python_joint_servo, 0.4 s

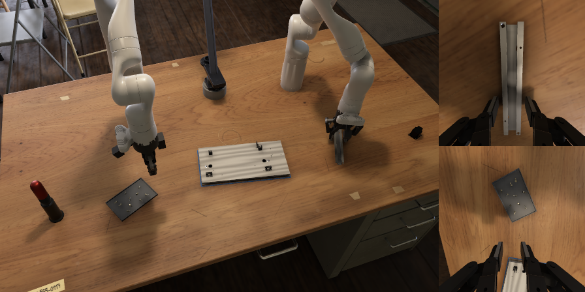R joints 3 18 6 112 -2 49 -86, 431 -341 172, 0 0 -100, -100 0 0, 30. L joints 23 40 41 126 -53 32 85, 407 364 27, 1 1 -100, -45 -89 -1, 45. Camera 1155 -357 1109, -60 20 -77, 31 95 0
right.servo_j([0.045, 0.318, 0.097, 1.963, -0.037, 0.863, -1.504])
right.gripper.move(0.030)
left.servo_j([0.409, 0.702, 0.712, 2.206, -0.928, 0.553, 1.485])
left.gripper.move(0.045)

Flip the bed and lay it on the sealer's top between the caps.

left.servo_j([0.415, 0.701, 0.714, 2.209, -0.928, 0.550, 1.482])
left.gripper.move(0.023)
